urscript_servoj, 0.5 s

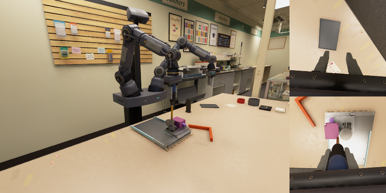R joints -18 38 -9 86 -16 61 13, 515 -136 981, 0 0 -100, 11 -99 0, 31. L joints 34 23 -5 87 -16 59 14, 397 517 963, 0 0 -100, -71 71 0, 40. Torso joints 530. Base. Camera 997 -693 1163, -78 58 -24, 60 80 -4
servoj([-0.3175, 0.6563, -0.1486, 1.5096, -0.2794, 1.0635, 0.2335]) # right
rq_move(182) # right
servoj([0.5990, 0.3935, -0.0803, 1.5183, -0.2803, 1.0227, 0.2364]) # left
rq_move(162) # left
set_torso([0.530])
set_base([0.000, 0.000, 0.0000])

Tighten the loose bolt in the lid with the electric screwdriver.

servoj([-0.3181, 0.6588, -0.1511, 1.5206, -0.2822, 1.0487, 0.2391]) # right
rq_move(204) # right
servoj([0.5979, 0.3935, -0.0804, 1.5172, -0.2810, 1.0241, 0.2374]) # left
